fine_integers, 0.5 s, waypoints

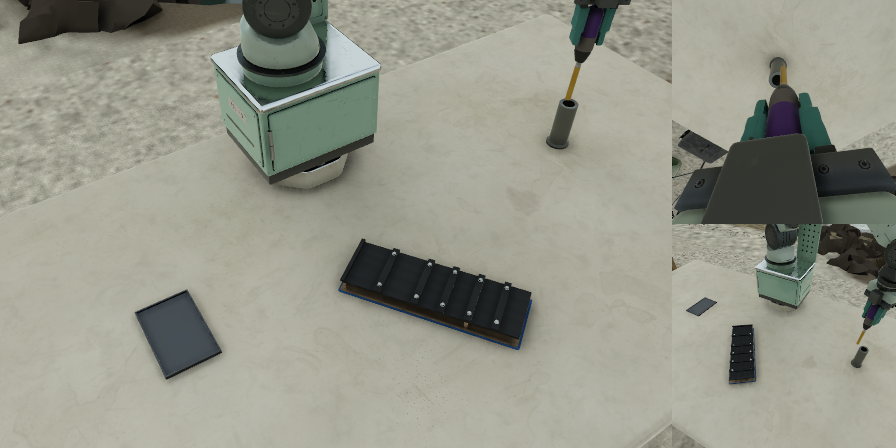R 274 464 276, 0 -1 -100, -54 -84 1, 33. Camera 944 -500 898, -59 36 -72, 53 85 -1
27413,46412,27619,30009,-8865,42,3334

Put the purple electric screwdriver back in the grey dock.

25936,49707,22619,29775,-9799,-127,27
